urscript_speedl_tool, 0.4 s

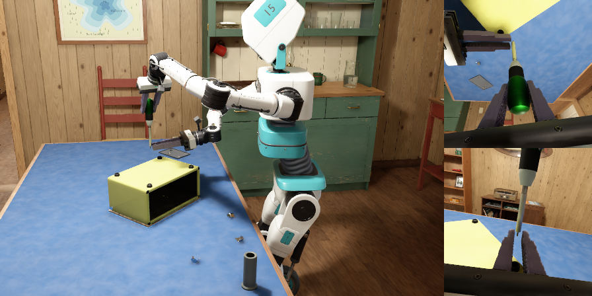R -276 623 1818, -96 13 -25, -25 0 97, 15. L -299 463 1820, -28 84 48, -87 0 -50, 38. Base. Camera 829, 0 33 95, 100 -1 0

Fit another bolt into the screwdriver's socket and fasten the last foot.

speedl(in_tool([-0.005, 0.068, -0.137, 0.01, -0.36, 0.06]), a=5) # right
rq_move(225) # right
speedl(in_tool([0.026, -0.073, 0.022, 0.00, 0.00, 0.00]), a=5) # left
rq_move(254) # left
set_base([0.000, 0.000, 0.000])
